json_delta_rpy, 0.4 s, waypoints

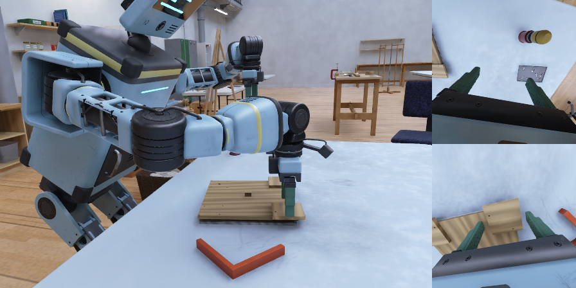R 582 -148 51, 0 1 -100, 18 -98 -1, 90. L 399 347 233, 0 0 -100, 1 100 0, 100. Base. Camera 647 -889 385, -30 92 -24, 95 30 -4

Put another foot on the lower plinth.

{"right": {"position": {"x": 0.3, "y": -0.1, "z": 23.7}, "rotation": {"roll": -0.3, "pitch": 0.1, "yaw": 0.2}}, "left": {"position": {"x": 0.0, "y": 0.1, "z": -0.1}}, "base": {"forward": 0.1, "left": -0.7, "turn_left": 0.0}}
